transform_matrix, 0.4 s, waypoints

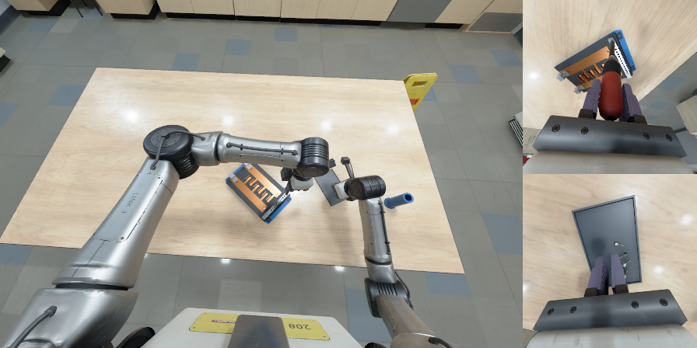R 441 -297 47, 28 13 -95, 44 -90 0, 9. L 403 -82 198, -2 15 -99, -99 -17 -1, 30. Base. Camera 216 3 738, 36 2 -93, 5 -100 0
right matrix: 0.856 0.435 0.279 0.441 0.414 -0.900 0.134 -0.297 0.309 0.001 -0.951 0.047; gripper: 0.009
left matrix: 0.164 -0.986 -0.020 0.403 -0.974 -0.165 0.152 -0.082 -0.153 -0.006 -0.988 0.198; gripper: 0.030
base: 0.000 0.000 0.000

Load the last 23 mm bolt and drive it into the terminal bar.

right matrix: 0.856 0.435 0.278 0.441 0.414 -0.900 0.134 -0.297 0.309 0.000 -0.951 0.047; gripper: 0.019
left matrix: 0.165 -0.986 -0.019 0.403 -0.977 -0.166 0.136 -0.082 -0.137 -0.004 -0.991 0.198; gripper: 0.000
